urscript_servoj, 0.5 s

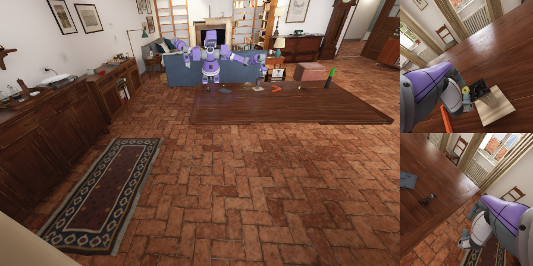R joints 29 125 13 124 105 -43 30, 470 -258 1020, 0 0 -100, 97 26 0, 17, tips 17 25 106, 17 69 107, 6 44 74, -10 40 66. L joints 71 64 -1 68 59 -78 -8, 542 598 908, 2 0 -100, -98 -22 -2, 7, tips 17 -31 106, 18 -63 107, 7 -44 69, -10 -41 61. Torso joints 321. Base. Camera 2538 22 1571, -80 -8 -59, -6 100 -5
servoj([0.5030, 2.1750, 0.2232, 2.1644, 1.8290, -0.7445, 0.5285]) # right
rq_move(210) # right
set_thumb([0.017, 0.025, 0.106]) # right
set_index([0.017, 0.069, 0.107]) # right
set_middle([0.006, 0.044, 0.074]) # right
set_ring([-0.010, 0.040, 0.066]) # right
servoj([1.2455, 1.1128, -0.0176, 1.1882, 1.0226, -1.3605, -0.1330]) # left
rq_move(236) # left
set_thumb([0.017, -0.031, 0.106]) # left
set_index([0.018, -0.063, 0.107]) # left
set_middle([0.007, -0.044, 0.069]) # left
set_ring([-0.010, -0.041, 0.061]) # left
set_torso([0.321])
set_base([0.000, 0.000, 0.0000])

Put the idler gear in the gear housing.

rq_move(211) # right
set_thumb([0.017, 0.024, 0.107]) # right
set_index([0.017, 0.070, 0.107]) # right
servoj([1.2279, 1.1101, -0.0069, 1.1869, 1.0285, -1.3484, -0.1338]) # left
rq_move(242) # left
set_thumb([0.018, -0.033, 0.106]) # left
set_index([0.018, -0.062, 0.107]) # left
